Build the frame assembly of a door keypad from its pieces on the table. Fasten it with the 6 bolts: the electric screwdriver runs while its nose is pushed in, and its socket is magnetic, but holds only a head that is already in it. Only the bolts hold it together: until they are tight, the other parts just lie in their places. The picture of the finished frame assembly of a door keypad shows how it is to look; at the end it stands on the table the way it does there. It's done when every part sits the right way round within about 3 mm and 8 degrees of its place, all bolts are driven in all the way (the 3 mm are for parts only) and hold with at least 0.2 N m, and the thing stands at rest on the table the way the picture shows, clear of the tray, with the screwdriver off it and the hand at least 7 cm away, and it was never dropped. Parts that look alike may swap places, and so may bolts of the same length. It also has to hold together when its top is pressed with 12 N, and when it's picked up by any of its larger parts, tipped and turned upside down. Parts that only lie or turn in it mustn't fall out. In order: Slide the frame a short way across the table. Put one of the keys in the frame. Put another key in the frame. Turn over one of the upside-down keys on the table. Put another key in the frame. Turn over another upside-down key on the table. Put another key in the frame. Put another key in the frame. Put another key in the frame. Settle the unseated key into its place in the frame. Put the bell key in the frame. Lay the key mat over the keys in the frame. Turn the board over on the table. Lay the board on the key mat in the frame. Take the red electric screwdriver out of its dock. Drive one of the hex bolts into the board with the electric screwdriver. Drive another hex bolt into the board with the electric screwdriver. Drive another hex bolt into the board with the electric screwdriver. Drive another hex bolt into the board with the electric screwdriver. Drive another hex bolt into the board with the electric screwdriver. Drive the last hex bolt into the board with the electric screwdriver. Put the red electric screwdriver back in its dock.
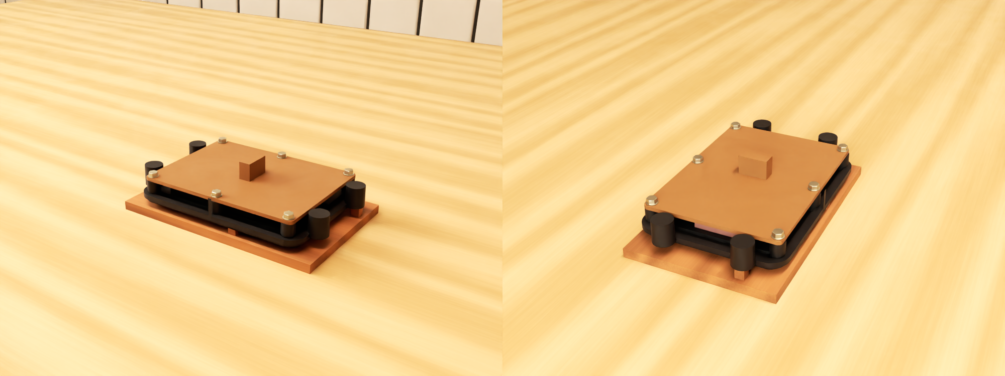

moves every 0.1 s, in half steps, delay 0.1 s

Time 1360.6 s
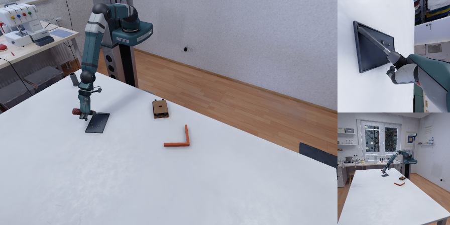C545 R383687423448584485538507408000t535565603i520539566m505539564e415579519

R508498487508488506500
R509498488508488506500
R509500488506488506500
R510500486506488506500
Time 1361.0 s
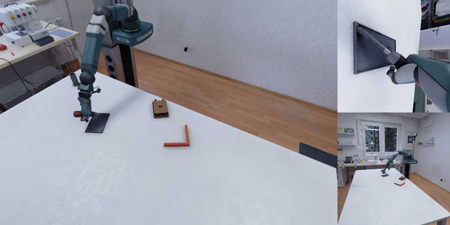C545 R385686420445582486545516412000t535565603i520539566m505539565e416581518

R512500487506488506500
R512498487506488506500
R511500490506488504500i501509492m501508493
R511500490504488505500
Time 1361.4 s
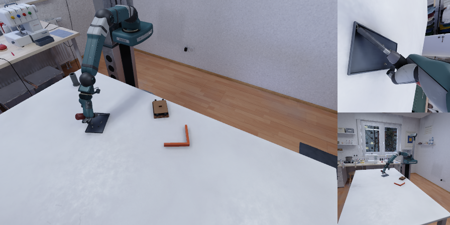C545 R387686417442580485552523418000t535565603i520539566m505540565e417585517

R511498488504488505500
R513498489504488505500
R510500492502490506500
R505500496501496502500
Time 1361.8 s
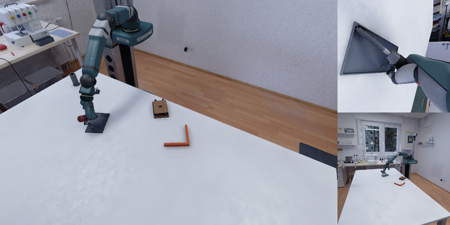C545 R390686414440578483559529424000t535565603i520539566m505540565e419588516

hold
R499498503
R497496503
R497494503
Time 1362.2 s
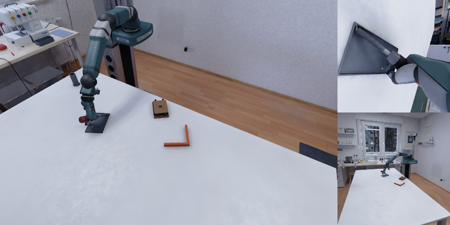C545 R391685413439577482560530426000t535565603i520539566m505540565e419589515

hold
R499496503
R498496501
R498494501
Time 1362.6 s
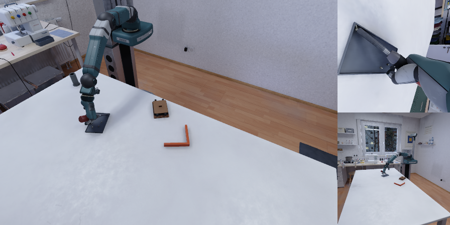C545 R391685413439577482560530426000t535565603i520539566m505540565e419588516

R496494499
R495494498
R494494496
R496492495
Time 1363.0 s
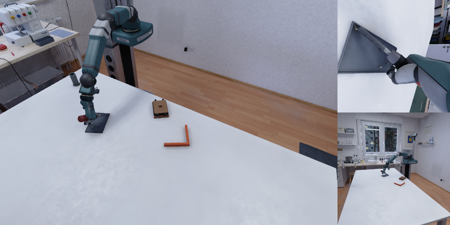C545 R390684412439577482560530425000t535565603i520539566m506540565e419588516

R499486496498500501500
R504476499494498502500
R509470501489496504500m500508492
R517468505481494507500
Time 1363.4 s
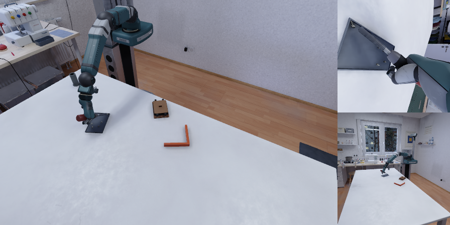C545 R390681412439576480560529425000t535565603i520539566m506540565e419586516

R522468507474492511500
R523468511470490512500
R524468515469490515500i502508491
R523468517471490514500
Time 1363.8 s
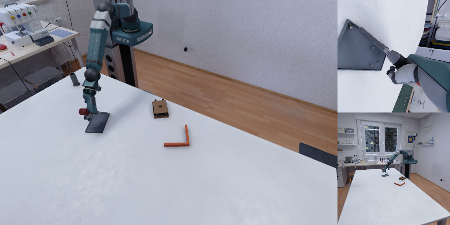C545 R393674412435566463562519424000t535565603i520539566m505539564e421575519

R524468521471492514500m501508493
R525470523469492515500
R526472525469492515500
R524472526469492515500i501509492
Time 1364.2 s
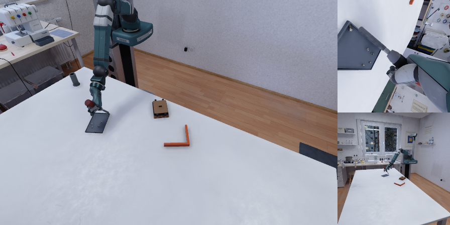C545 R398667416431548445566509425000t535565603i521539566m506539564e424568521

R523474528469494515500
R523476530469494513500m500508494
R523478530469494513500
R521482531471496514500
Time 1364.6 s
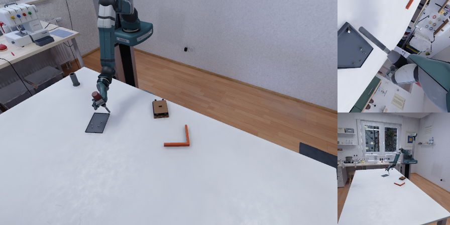C545 R404660422430526433569499428000t535565603i520539566m506539564e426566521

R516486528475496513500
R514490521480498509500
R509494514487498506500m500508494
hold
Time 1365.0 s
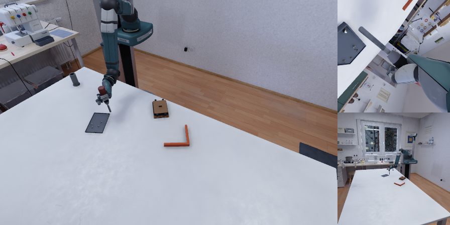C545 R408656427431506428572492431000t535565603i520539566m506539564e427570520

R500498500498500501500
R498498501
Ri501509492
R500498500
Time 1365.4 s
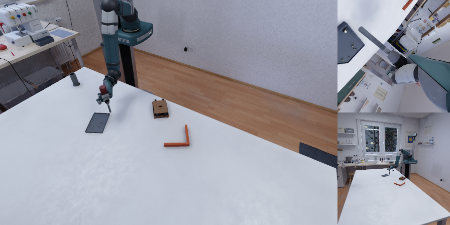C545 R408656428431503428572492431000t535565603i520539566m506539564e427570519

hold
Rm500508494
hold
hold
hold
hold
hold
hold
hold
hold
hold
hold
hold
hold
Rm500508493
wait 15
R491500499
R478504497500504500500
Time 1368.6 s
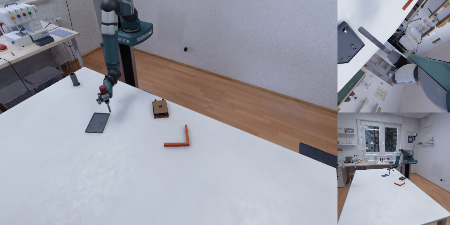C545 R408656428431503428572492431000t535565603i520539566m505539564e427570519

R468506494500506500500
R466508493500506500500
R473510495
R487516498502502499500
